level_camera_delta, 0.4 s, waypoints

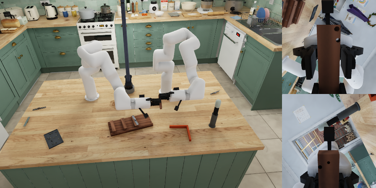R 84 824 1014, 100 0 6, -3 86 50, 40. L 125 805 1049, -100 -1 -7, 4 -87 -49, 23. Camera 1028, -2 60 80, 100 3 0

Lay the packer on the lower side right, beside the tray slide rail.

R500500500500500500460 L500500500500500500477
